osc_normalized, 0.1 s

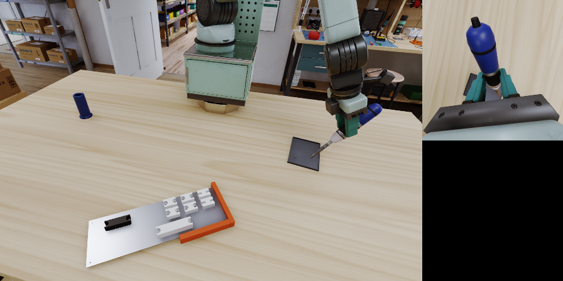R 300 426 903, -15 40 -90, 94 34 -1, 32. Camera 897 160 1247, -77 -16 -61, -23 97 3

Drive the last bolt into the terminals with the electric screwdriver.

[-0.033, 0.028, -0.037, -0.099, -0.041, -0.004, 0.99]
